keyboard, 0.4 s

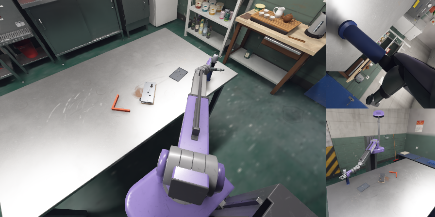R 421 760 927, 98 10 18, -19 14 97, 93, tips 15 -11 122, 21 104 119, 4 105 123, -12 105 119, -28 102 98. Base. Head -38 55. Camera 894, 0 82 57, 100 0 0

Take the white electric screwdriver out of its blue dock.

> x93 thumb 16 57 -8 index -2 -67 -28 middle 1 -65 -27 ring 2 -59 -14 little 3 -38 3
